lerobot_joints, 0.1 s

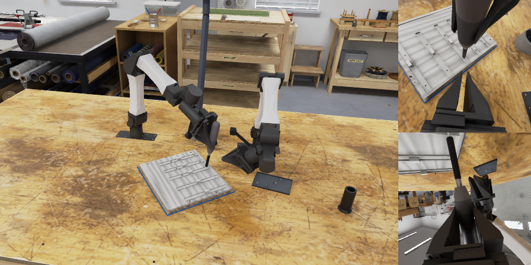R joints 58 4 116 -2 89 0, 309 107 148, 45 76 -46, -86 51 0, 31. L joints -3 12 122 61 43 70, 306 159 86, -14 -74 -66, -98 18 0, 10. Camera 1373 222 798, -86 -14 -49, -17 99 2
{"right_j1.pos": 58.3, "right_j2.pos": 3.9, "right_j3.pos": 115.7, "right_j4.pos": -2.0, "right_j5.pos": 89.2, "right_j6.pos": -0.2, "right_grip.pos": 41, "left_j1.pos": -2.8, "left_j2.pos": 11.9, "left_j3.pos": 121.8, "left_j4.pos": 61.0, "left_j5.pos": 43.1, "left_j6.pos": 70.5, "left_grip.pos": 13}

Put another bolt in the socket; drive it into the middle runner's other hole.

{"right_j1.pos": 58.3, "right_j2.pos": 3.9, "right_j3.pos": 115.8, "right_j4.pos": -2.1, "right_j5.pos": 89.3, "right_j6.pos": -0.2, "right_grip.pos": 35, "left_j1.pos": -2.8, "left_j2.pos": 11.9, "left_j3.pos": 121.8, "left_j4.pos": 61.0, "left_j5.pos": 43.1, "left_j6.pos": 70.5, "left_grip.pos": 13}
